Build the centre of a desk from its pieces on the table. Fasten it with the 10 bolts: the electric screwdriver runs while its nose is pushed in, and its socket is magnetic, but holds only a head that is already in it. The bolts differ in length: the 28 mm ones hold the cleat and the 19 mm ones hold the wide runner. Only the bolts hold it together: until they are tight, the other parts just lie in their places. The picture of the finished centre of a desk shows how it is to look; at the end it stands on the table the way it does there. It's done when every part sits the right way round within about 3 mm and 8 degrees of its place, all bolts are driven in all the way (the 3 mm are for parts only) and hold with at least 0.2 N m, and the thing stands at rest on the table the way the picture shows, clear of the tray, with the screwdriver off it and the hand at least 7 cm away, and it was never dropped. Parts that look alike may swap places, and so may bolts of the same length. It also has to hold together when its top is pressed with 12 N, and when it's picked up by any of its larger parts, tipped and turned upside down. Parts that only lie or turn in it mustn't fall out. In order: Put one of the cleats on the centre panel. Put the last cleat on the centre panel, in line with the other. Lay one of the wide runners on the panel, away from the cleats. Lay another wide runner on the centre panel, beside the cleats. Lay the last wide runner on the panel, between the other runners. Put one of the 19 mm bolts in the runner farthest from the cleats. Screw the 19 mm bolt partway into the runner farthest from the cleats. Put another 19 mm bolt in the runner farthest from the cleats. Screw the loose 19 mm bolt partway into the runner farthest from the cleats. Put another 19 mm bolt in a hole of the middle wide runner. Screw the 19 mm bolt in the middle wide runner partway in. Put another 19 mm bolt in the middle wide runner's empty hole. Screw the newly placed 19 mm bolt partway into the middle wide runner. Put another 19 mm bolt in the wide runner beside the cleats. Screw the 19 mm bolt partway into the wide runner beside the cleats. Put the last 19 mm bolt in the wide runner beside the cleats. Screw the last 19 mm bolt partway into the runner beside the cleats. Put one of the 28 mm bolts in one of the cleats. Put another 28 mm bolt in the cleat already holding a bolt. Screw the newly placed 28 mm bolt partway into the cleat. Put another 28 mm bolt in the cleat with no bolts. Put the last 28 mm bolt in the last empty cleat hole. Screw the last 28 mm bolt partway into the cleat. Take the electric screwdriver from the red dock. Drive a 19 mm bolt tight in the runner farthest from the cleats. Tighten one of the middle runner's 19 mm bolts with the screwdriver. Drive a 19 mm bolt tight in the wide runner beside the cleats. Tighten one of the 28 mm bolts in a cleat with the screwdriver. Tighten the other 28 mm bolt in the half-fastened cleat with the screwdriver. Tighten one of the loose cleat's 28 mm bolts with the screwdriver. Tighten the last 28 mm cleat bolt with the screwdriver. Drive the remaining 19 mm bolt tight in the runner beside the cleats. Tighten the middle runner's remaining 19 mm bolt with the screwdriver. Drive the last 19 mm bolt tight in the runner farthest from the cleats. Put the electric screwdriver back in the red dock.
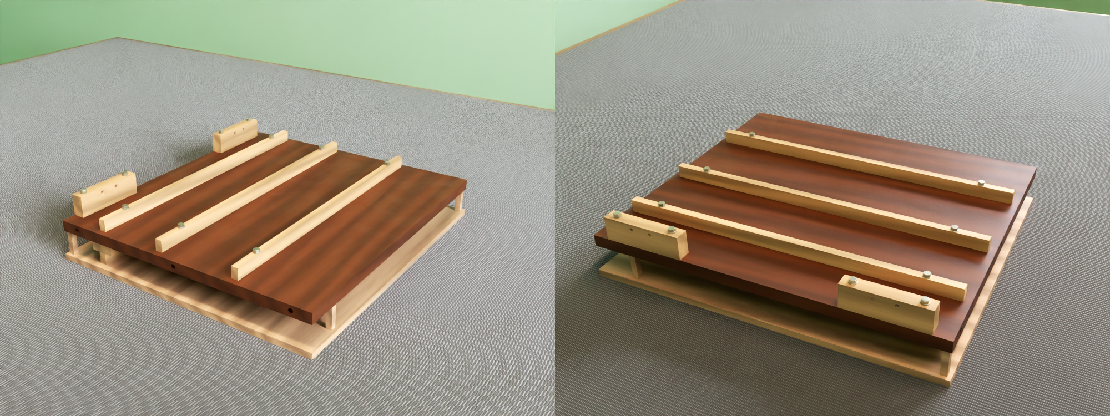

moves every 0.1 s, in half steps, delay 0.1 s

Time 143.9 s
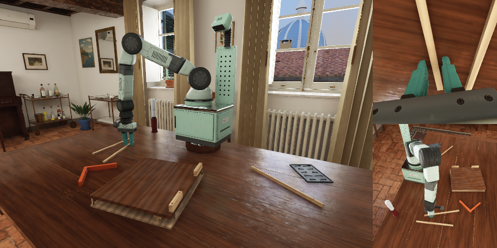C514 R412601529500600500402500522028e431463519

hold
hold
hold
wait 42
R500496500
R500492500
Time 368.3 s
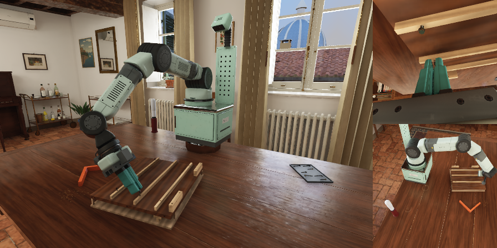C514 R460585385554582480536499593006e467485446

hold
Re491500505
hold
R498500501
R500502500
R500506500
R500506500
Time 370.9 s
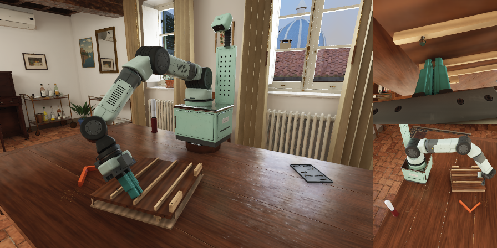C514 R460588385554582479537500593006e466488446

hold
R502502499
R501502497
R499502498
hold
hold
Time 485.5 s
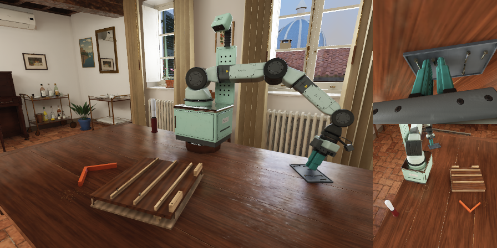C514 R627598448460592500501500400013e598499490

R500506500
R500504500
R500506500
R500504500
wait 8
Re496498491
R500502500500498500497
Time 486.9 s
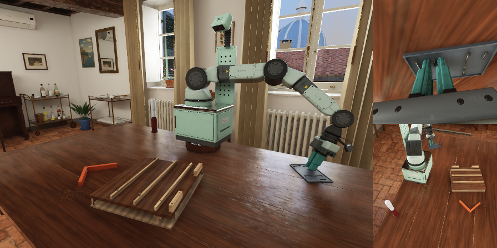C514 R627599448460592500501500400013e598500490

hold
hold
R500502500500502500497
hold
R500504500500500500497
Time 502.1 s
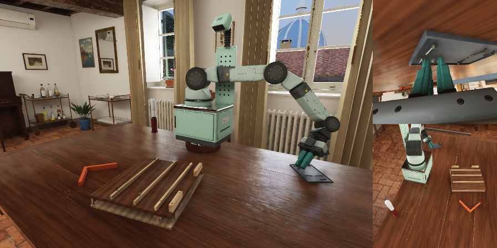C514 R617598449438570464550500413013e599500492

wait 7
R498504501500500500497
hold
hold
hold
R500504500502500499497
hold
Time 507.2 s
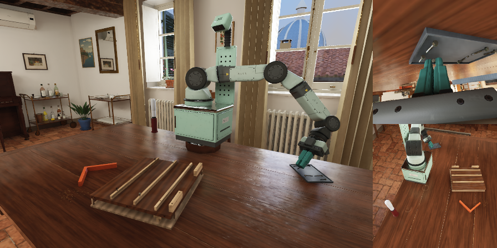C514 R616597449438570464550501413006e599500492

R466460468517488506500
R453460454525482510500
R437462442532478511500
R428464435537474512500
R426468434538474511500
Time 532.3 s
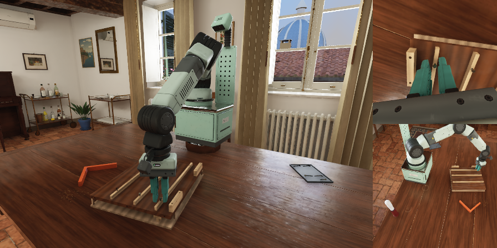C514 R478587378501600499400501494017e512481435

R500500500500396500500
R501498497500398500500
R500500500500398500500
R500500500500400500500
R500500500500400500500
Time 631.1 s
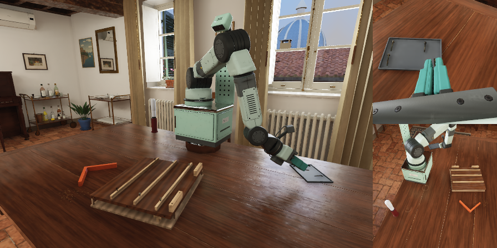C514 R606587426582557498512479403006e535475440

R426468445456468513500
R420466443453466511500
R419468445456466513500e477464513
R415470447458466514500
R414472447458464514500
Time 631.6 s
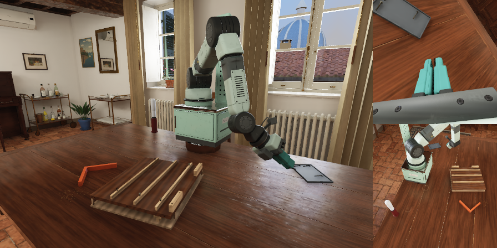C514 R585578411576565495542446428006e528464443

R412476448456462514500
R410478449456460514500
R411480451458460514500e473490502
R409484451461460515500
R405486453461460515500
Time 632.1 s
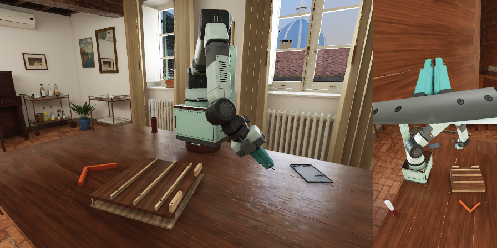C514 R561571398568573493569433473006e520459445

R404490455461460515500
R405494459463458516500
R403496460463456516500e467510493
R402498460463456516500
R400498461463456516500
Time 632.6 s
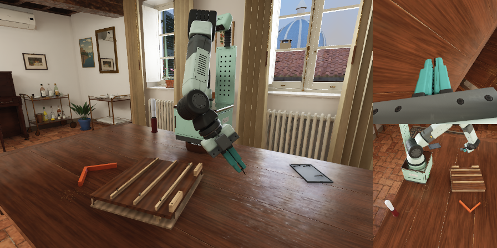C514 R534568386559580491579445527006e510460444

R401500465466456517500
R402504467468454518500
R403506470470454518500
R406506473472456515500e459526494
R410506477472460515500
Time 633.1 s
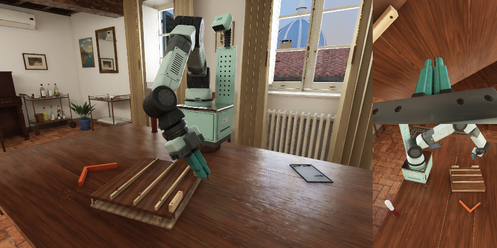C514 R507569377550586489563472572006e498465442

R418510480475462514500
R432516483479468512500
R448526488485476510500
R467530493492486507500
R484530497497494503500
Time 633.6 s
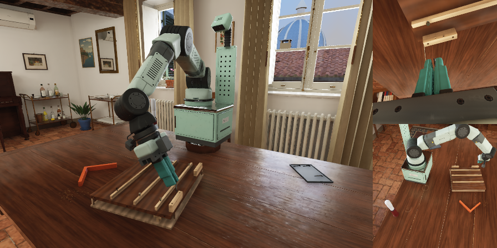C514 R486572373544589486538496592006e488473441

R495524498498498501500
R497518499
R500512500
R501508502
hold
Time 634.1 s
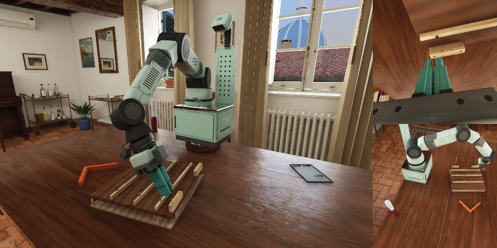C514 R484578372543589486535498594006e486478440

R500502500
hold
hold
R502500499
hold
hold
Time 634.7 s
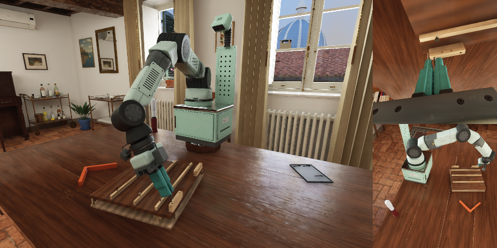C514 R484579372543589486535498594006e486478440

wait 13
R500502500
R502502499
R502502499
hold
hold
hold
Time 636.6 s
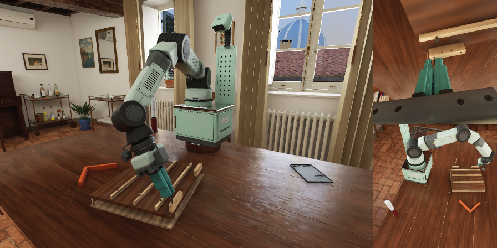C514 R485579372543589486535498594006e486478440

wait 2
R500502500
R500504500
R500506500
R500506500
R500506500
R500506500
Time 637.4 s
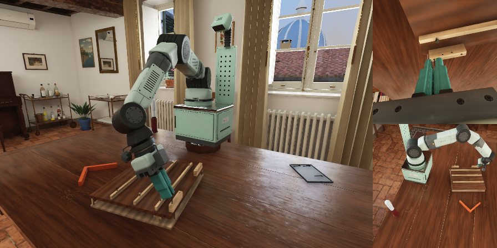C514 R485581372543589486535498594006e486479440

R500508500
R500508500
R500508500
R498506501
R498506501
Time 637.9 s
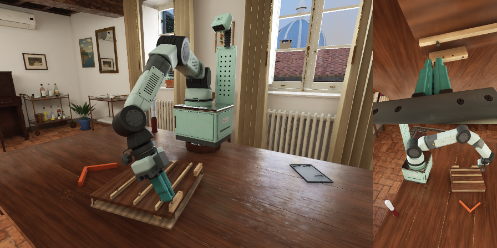C514 R485583372543589486535498594006e485480439

R500506500
R500506500
R500506500
R500506500
R500506500
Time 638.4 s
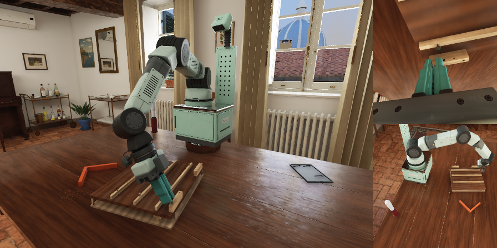C514 R485584372543589486535498594006e485481439

R500506500
R500506500
R500506500
R500506500
R500508500
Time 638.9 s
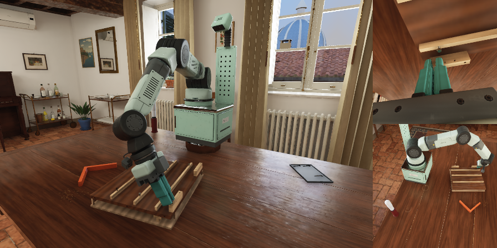C514 R485585372543589486535498594006e485483439

hold
hold
hold
Re428504525
hold
hold
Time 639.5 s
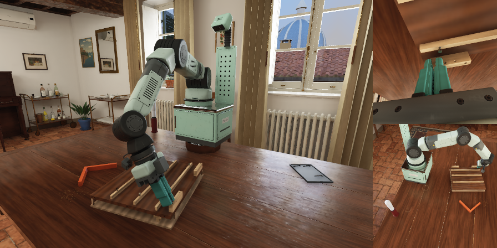C514 R485586372543589486535498593007e480483441

hold
hold
hold
R499504503
R499502503
hold
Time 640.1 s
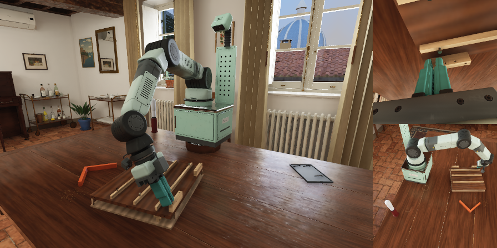C514 R484586372543589485535498593006e475483442

R500504504
hold
R501502504
hold
R503502503
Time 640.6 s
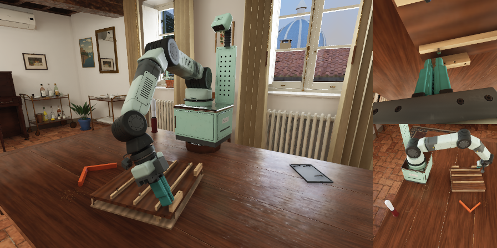C514 R484586373543589485536498593006e475483443

hold
R503504501
R504502499
hold
R501502497
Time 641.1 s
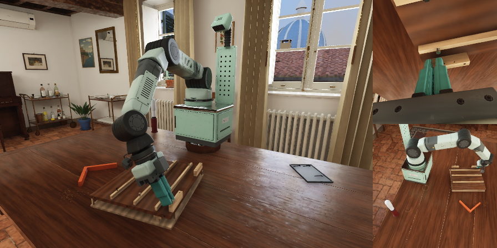C514 R484586373543589486536498593006e476483443

hold
R500502500
hold
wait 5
Re453514518
hold
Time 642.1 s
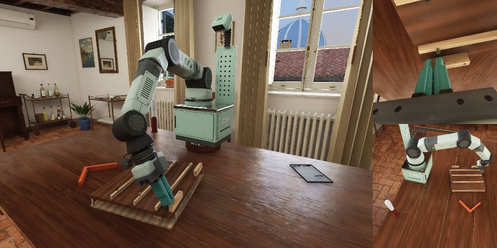C514 R484586373543589486535498594006e475483443

R500502500500500500509
hold
hold
hold
hold
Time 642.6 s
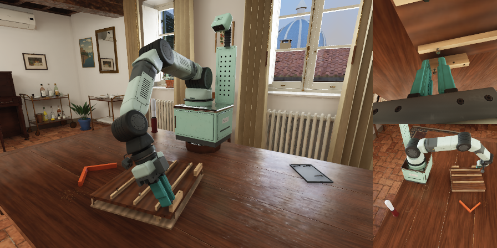C514 R485586373543589486535498594015e470484445

hold
R499502498
hold
hold
hold
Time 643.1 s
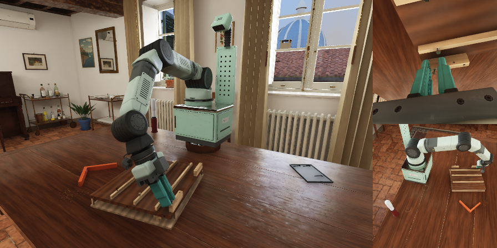C514 R484586373543589486535498594015e470485445

hold
hold
hold
hold
hold
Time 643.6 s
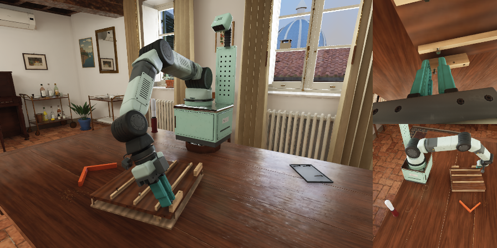C514 R485586373543589486535498594015e470485445

hold
hold
hold
hold
hold
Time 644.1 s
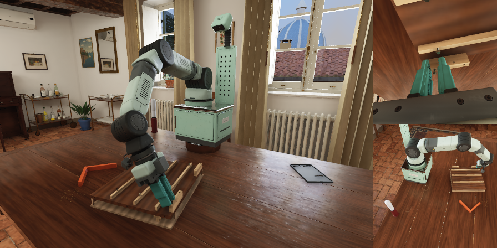C514 R485586373543589486535498594015e470485445

hold
hold
hold
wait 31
R499498498
R497494499
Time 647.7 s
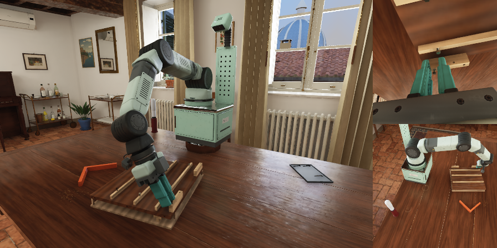C514 R484586373543589486535498594015e470485445

R501484502
R505472507499500503500
R523464510500498504500
R546466515499498509500
R570474521501496513500
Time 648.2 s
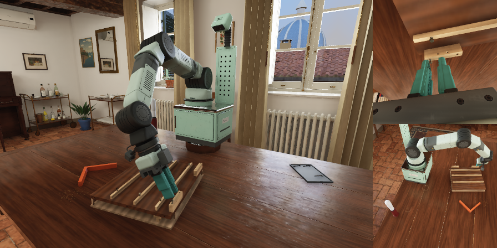C514 R488580374541590486534499594015e471478446

R585482526501496515504
R594486528501496515500
R592488529501494515500
R595488530500494517500
R594488535500496517500
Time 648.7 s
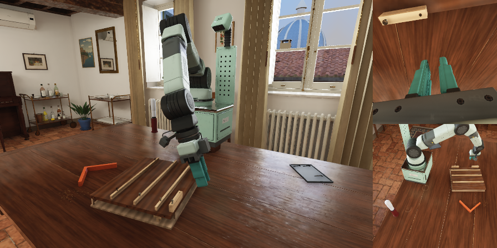C514 R512575381529595488530503595019e488463446

R593490537502494516500
R590492539502494516500
R590494541501496515500e604474516
R587498544501496515500
R588498546502494516500
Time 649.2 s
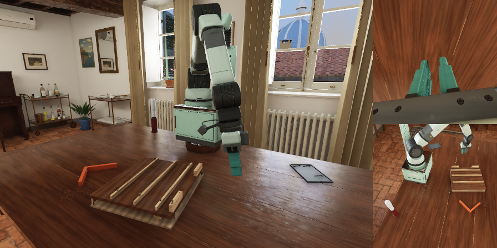C514 R537573391515598490526506596019e514454448

R587498548502494516500
R586502551504494516500
R584504552504496516500
R587506555504494516500
R585506555502494516500
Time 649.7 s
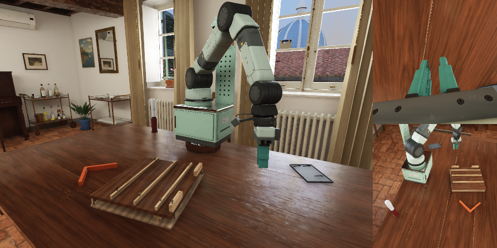C514 R561574405500600493520507598019e541451455

R581508555502496516500
R581510557504496516500
R577514556504494516500
R578516560504494516500e575528546
R577518563504494516500
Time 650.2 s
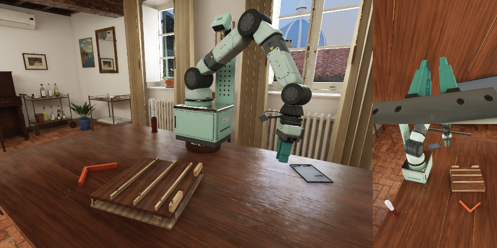C514 R583577420486599496514506599019e563455466

R574518564503494514500
R572520565503494514500
R573524569504496516500
R569526568504496516500
R567526571506494515500e553552544
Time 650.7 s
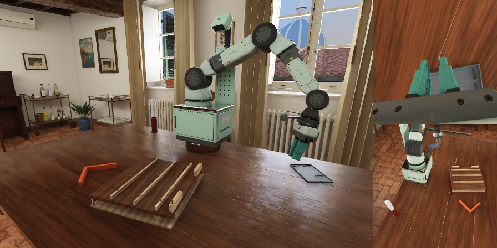C514 R604582437472596498508505600019e581464478

R560526567506496515500
R554530563505496513500
R543534550504496509500
R526538535503498507500
R512538521
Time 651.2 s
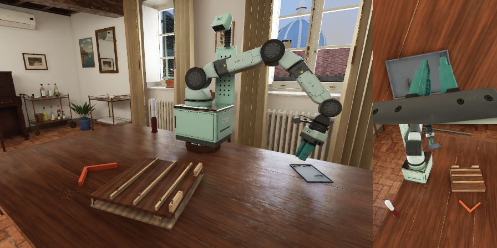C514 R618590453461592501504501600019e593479488

R504534509501498502500
R498522501
R497514499
hold
hold
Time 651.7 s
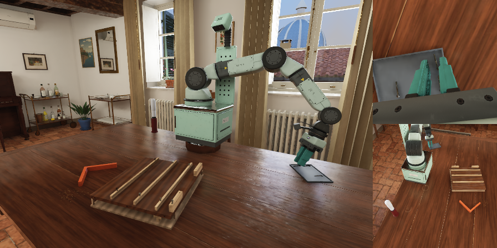C514 R619597455459591501503501600019e595486488

hold
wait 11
R498502501
R496504500
R493504498
R493504498
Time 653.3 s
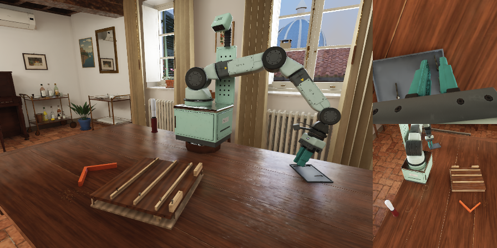C514 R618598455459591501503501600019e595486488

R496502500
hold
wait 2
Re496498491
hold
hold
